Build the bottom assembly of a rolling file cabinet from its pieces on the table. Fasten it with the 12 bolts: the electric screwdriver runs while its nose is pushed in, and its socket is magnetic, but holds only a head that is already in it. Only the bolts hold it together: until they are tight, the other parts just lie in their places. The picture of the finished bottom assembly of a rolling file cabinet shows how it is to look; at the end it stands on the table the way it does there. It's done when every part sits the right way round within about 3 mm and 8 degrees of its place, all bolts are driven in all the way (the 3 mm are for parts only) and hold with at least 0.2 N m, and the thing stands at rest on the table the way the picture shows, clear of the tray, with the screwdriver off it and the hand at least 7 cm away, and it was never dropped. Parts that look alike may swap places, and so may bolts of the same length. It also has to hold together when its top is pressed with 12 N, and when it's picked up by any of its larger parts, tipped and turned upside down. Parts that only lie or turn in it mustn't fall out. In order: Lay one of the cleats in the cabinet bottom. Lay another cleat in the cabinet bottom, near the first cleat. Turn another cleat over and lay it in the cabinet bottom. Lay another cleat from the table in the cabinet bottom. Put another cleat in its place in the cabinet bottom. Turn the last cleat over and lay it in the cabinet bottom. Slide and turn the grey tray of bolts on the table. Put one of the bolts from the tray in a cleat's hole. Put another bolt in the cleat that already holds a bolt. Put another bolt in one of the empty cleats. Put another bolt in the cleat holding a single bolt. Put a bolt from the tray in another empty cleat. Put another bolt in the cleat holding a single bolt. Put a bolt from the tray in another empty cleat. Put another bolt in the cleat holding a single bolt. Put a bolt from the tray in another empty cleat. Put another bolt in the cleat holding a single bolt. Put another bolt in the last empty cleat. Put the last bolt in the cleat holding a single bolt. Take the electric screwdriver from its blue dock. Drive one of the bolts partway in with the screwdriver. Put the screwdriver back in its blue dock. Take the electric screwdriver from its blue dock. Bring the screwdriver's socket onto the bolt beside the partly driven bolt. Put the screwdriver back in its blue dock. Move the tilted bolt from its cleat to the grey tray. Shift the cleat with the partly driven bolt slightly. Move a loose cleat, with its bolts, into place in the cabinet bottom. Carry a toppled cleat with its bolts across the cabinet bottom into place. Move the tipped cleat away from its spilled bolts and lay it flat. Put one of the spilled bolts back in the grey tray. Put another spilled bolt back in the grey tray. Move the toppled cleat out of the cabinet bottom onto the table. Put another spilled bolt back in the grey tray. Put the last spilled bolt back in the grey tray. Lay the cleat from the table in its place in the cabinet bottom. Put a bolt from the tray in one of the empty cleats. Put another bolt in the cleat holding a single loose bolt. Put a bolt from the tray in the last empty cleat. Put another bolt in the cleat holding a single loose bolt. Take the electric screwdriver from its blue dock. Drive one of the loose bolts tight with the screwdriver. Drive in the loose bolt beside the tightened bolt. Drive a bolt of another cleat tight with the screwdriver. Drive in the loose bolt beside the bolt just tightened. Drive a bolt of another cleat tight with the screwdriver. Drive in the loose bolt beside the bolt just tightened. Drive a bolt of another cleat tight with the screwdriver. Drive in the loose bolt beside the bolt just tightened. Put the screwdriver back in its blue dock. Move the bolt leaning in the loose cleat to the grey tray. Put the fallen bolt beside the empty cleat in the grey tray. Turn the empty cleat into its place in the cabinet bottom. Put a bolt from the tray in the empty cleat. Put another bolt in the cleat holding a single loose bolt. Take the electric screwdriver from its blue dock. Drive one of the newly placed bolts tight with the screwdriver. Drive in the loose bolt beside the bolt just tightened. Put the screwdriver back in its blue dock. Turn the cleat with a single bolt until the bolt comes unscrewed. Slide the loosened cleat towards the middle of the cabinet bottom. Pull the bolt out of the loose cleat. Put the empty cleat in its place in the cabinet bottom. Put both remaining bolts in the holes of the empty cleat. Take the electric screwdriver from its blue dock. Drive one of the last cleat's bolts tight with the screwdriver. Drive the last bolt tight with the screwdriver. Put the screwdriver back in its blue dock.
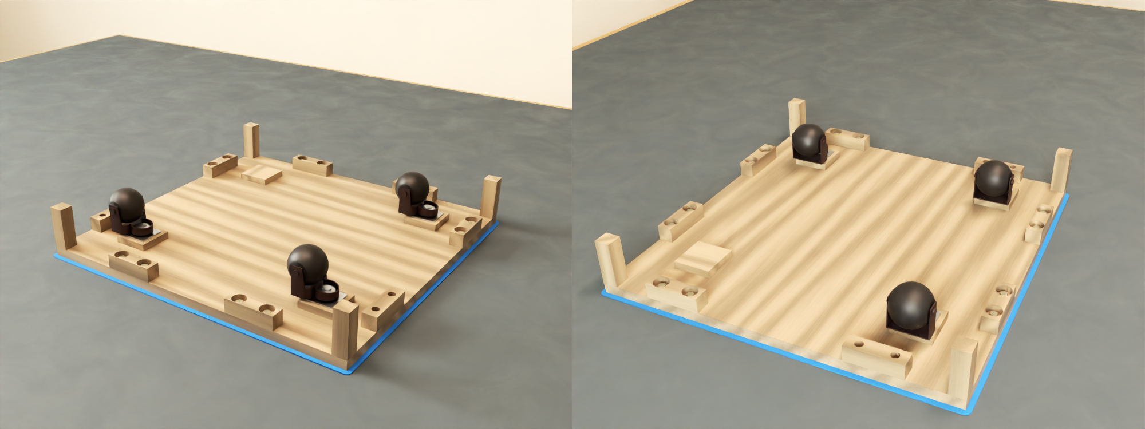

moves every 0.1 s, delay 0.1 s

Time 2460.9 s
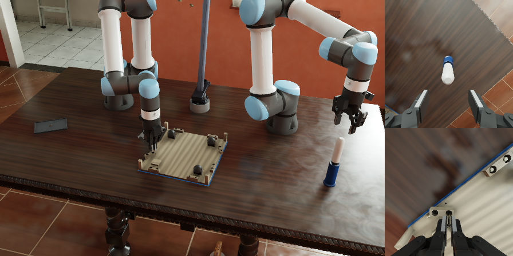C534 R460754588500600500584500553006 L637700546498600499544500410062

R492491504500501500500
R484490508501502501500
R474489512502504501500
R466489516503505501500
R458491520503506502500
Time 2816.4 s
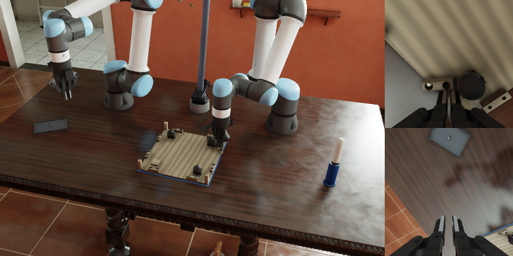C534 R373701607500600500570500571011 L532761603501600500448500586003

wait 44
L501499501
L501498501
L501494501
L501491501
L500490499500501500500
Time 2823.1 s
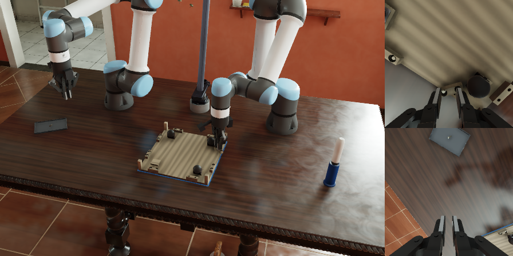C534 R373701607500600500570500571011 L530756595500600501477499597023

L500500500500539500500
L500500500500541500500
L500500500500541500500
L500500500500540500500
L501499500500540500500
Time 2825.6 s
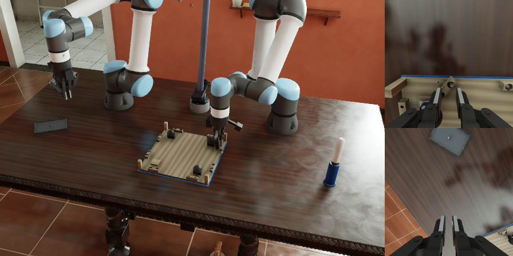C534 R373701607500600500570500571011 L530756595501600500456500410023

L500500500500528500500
L500500500500518500500
hold
L500500500500502500500
hold
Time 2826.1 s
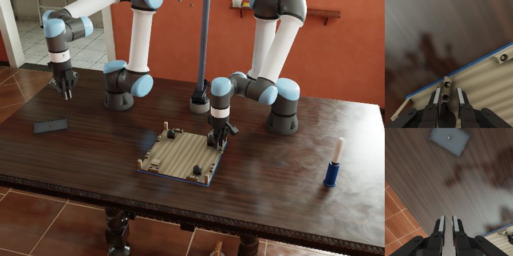C534 R373701607500600500570500571011 L530756595501600499427500432023

hold
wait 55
L501501500
L502503500
L502505499
L502507499500499500500
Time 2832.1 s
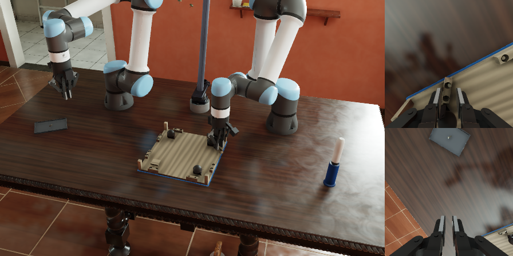C534 R373701607500600500570500571011 L530757595501600499427500432023

L502508500
L501507500
L500505500
L500503500
hold
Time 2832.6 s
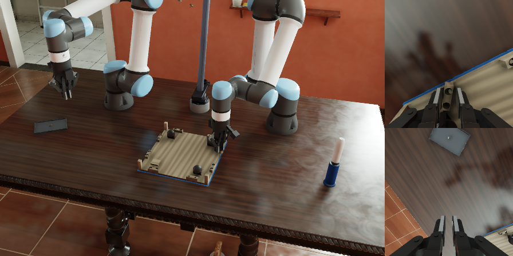C534 R373701607500600500570500571011 L531760595501600499427500431023

hold
hold
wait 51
L500500500500499500496
L500500500500496500500
L500500500500494500500
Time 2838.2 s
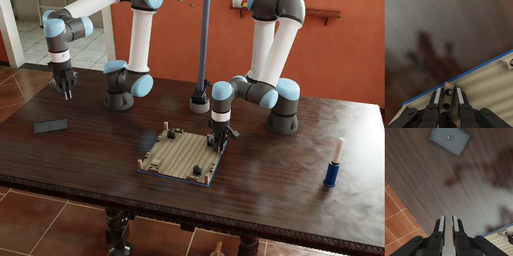C534 R373701607500600500570500571011 L531760595501600499429500429019

L500500500500493500500
L500500500500493500500
L500500500500493500500
L500500500500493500500
L499500500500493500500
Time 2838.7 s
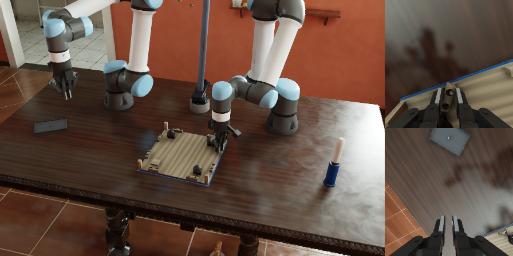C534 R373701607500600500570500571011 L531760595501600499439500421020

L499500500500493500500
L499500500500492500500
L499500500500491501500
L499500500500490501500
L498500499500489500505
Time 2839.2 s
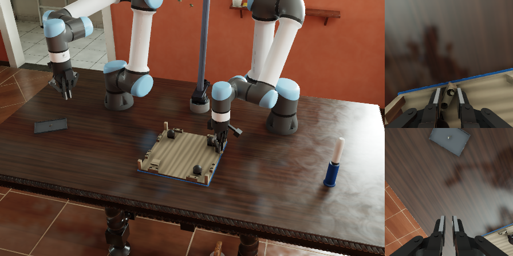C534 R373701607500600500570500571011 L531761595501600500451500413024

L498500499500489500500
L498500499500489501500
L498500499500489501504
L498500499500488501500
L498500499499488501500
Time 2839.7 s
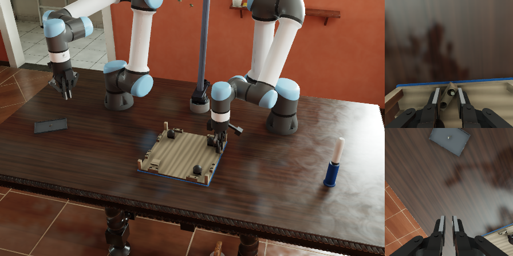C534 R373701607500600500570500571011 L531761595502600500465501406026

L498499498499488501490
L498499498500488500500
L498499498500487501500
L497500498499487501500
L498499498499487501500
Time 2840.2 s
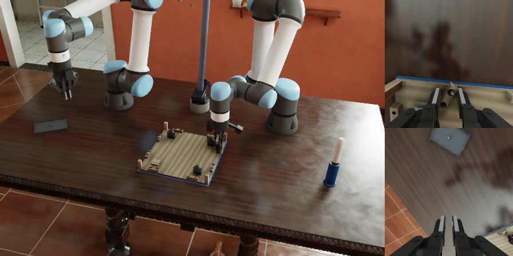C534 R373701607500600500570500571011 L531761595502600501482501402026

L498499498499487501500
L498500498499487501500
L498500498499487501500
L498500498499488501500
L498499498499488501500
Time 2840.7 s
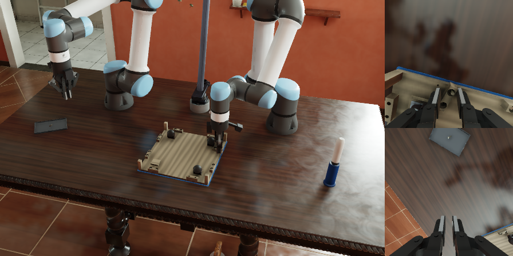C534 R373701607500600500570500571011 L530761595502600500500500400026

L498499498499488501500
L498499498500488501500
L498499497500489501504
L498499498499489501500
L499499498499489500500
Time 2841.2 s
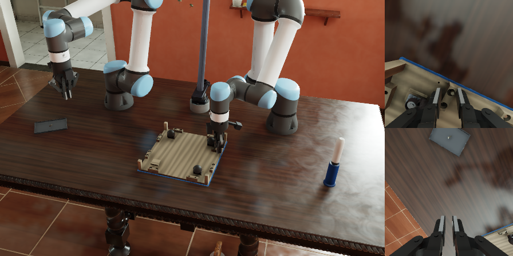C534 R373701607500600500570500571011 L530760595502600501518500402023

L499499498499489500500
L499499498500491500500
hold
hold
hold
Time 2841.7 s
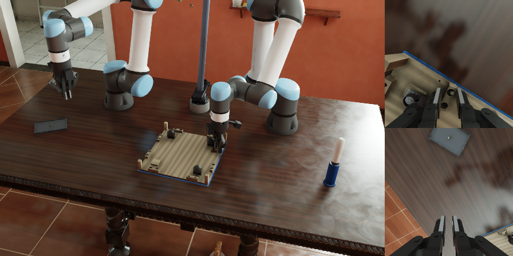C534 R373701607500600500570500571011 L530760595501600501527500404023

hold
hold
hold
L498500499499498500500
hold
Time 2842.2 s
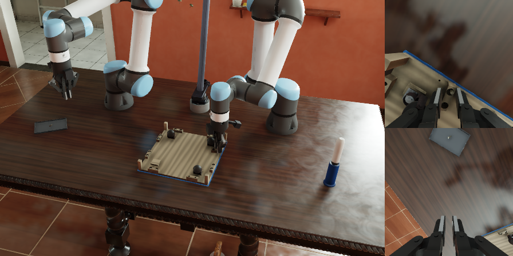C534 R373701607500600500570500571011 L530760594501600501528500404022

L499501499
hold
hold
hold
hold
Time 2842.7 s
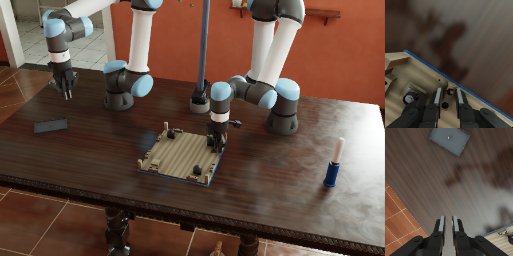C534 R373701607500600500570500571011 L530760594501600501529501404021

hold
hold
hold
hold
hold
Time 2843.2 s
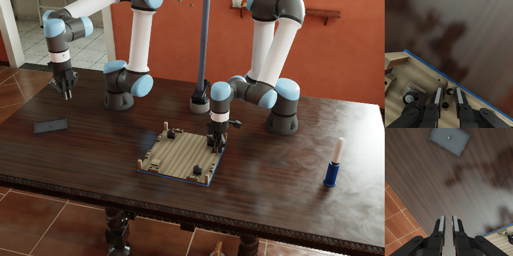C534 R373701607500600500570500571011 L530760594501600501529500404020

hold
L499501499499499500515
hold
hold
L500501501500500499484
